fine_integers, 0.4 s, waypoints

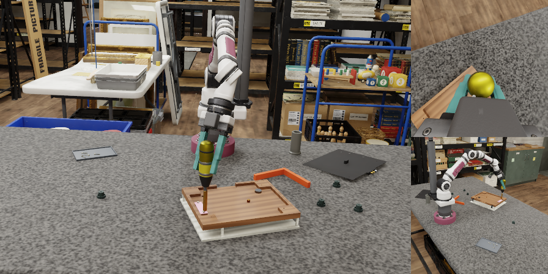R 586 -7 176, 41 -20 -89, -44 -90 0, 37. Camera 1596 27 608, -94 -3 -33, -5 100 4
58585,-669,17634,28852,-6627,6916,3650

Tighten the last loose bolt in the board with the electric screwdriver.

58505,-812,17656,26917,-10685,6502,50
